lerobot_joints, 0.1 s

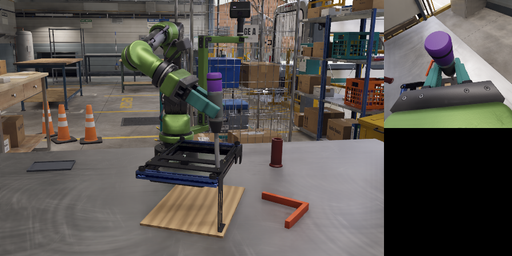R joints 54 33 -12 73 38 94 53, 414 -369 288, 79 30 -53, 33 -94 -4, 34. Camera 859 -1052 431, -58 78 -22, 80 60 0
{"j1.pos": 53.6, "j2.pos": 33.2, "j3.pos": -11.8, "j4.pos": 73.1, "j5.pos": 38.5, "j6.pos": 94.0, "j7.pos": 52.9, "grip.pos": 36}

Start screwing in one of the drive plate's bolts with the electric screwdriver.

{"j1.pos": 53.5, "j2.pos": 33.1, "j3.pos": -11.8, "j4.pos": 73.8, "j5.pos": 38.6, "j6.pos": 93.6, "j7.pos": 52.6, "grip.pos": 0}
